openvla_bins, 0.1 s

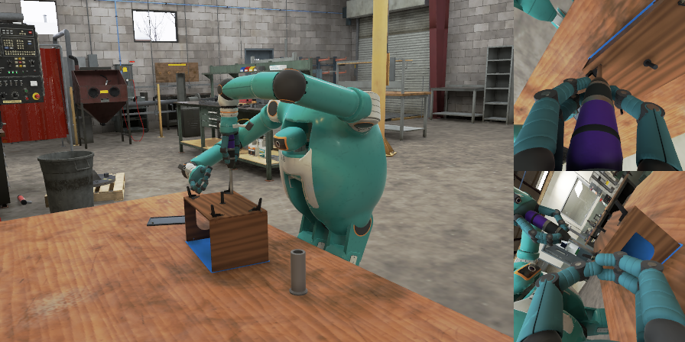R -191 39 1715, 37 18 -91, -53 85 -5, 0, tips 0 -4 128, 12 3 130, -12 4 130. L -93 -40 1578, 0 97 23, -32 22 -92, 20, tips 0 19 144, 12 -20 146, -12 -17 145. Base. Camera 1319, -3 -98 -20

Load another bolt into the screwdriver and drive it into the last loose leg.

128 128 128 128 128 128 1 128 128 128 128 128 128 128 128 128 128 126 128 128 128 128 11 128 128 128 128 128 128 128 128 128 128 128 128
